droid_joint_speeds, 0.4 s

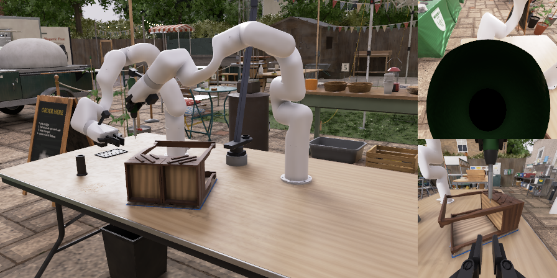R joints -39 21 14 125 59 91 -147, 468 -280 174, 0 98 -21, 100 0 -1, 16. L joints 26 11 14 101 53 48 95, 476 -152 334, -6 -77 -64, -100 7 0, 29. Camera 1466 957 544, -77 -59 -23, -60 80 -3

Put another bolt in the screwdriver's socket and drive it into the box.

[-0.11, -0.37, -0.25, 0.12, -0.57, -0.19, 0.09, 0.87, -0.25, -0.51, -0.17, 0.56, 0.17, 0.24, -0.32, 1.00]
